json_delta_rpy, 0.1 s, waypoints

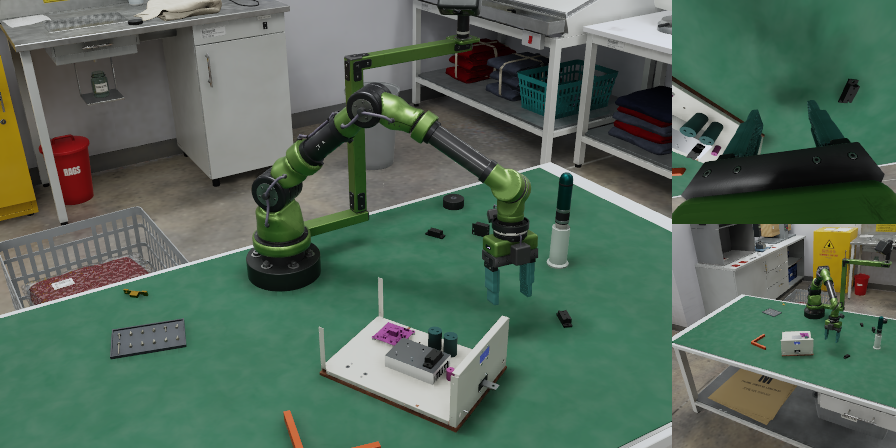R 439 292 85, 11 -3 -99, 12 99 -1, 64. Camera 1417 -569 905, -79 40 -46, 47 88 -4

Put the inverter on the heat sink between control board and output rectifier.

{"arm": {"position": {"x": 25.4, "y": 69.4, "z": -11.1}, "rotation": {"roll": -0.2, "pitch": -2.5, "yaw": -10.6}}}
